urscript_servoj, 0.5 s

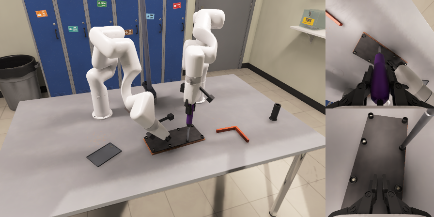R joints 42 22 -17 128 68 47 46, 441 -33 44, -16 59 -79, 97 26 0, 10. L joints 32 3 0 114 0 63 72, 473 76 225, 1 0 -100, 65 -76 1, 30. Camera 1318 -363 816, -80 28 -54, 32 95 2
servoj([0.7316, 0.3777, -0.2886, 2.2299, 1.1835, 0.8236, 0.8030]) # right
rq_move(226) # right
servoj([0.5549, 0.0501, -0.0050, 1.9932, 0.0006, 1.0942, 1.2533]) # left
rq_move(170) # left

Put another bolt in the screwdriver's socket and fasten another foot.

servoj([0.7316, 0.3825, -0.2873, 2.2289, 1.1868, 0.8213, 0.8001]) # right
servoj([0.5546, 0.0521, -0.0049, 1.9980, 0.0011, 1.0874, 1.2529]) # left
rq_move(255) # left
